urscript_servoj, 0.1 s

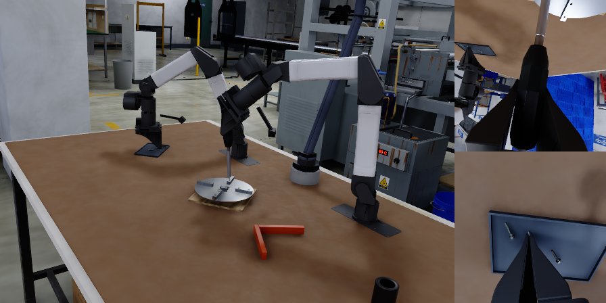R joints -39 24 100 56 91 -12, 301 -511 15, -1 0 -100, 45 89 -1, 1. L joints 57 5 94 34 91 0, 302 -70 191, 41 -61 -68, 83 56 1, 29. Camera 1032 922 531, -57 -76 -31, -81 58 6
servoj([-0.6842, 0.4197, 1.7437, 0.9851, 1.5809, -0.2170]) # right
rq_move(250) # right
servoj([0.9993, 0.0827, 1.6417, 0.5944, 1.5896, 0.0063]) # left
rq_move(158) # left

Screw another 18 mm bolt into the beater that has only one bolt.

rq_move(255) # right
servoj([0.9994, 0.0028, 1.7562, 0.5035, 1.5897, 0.0065]) # left
rq_move(194) # left
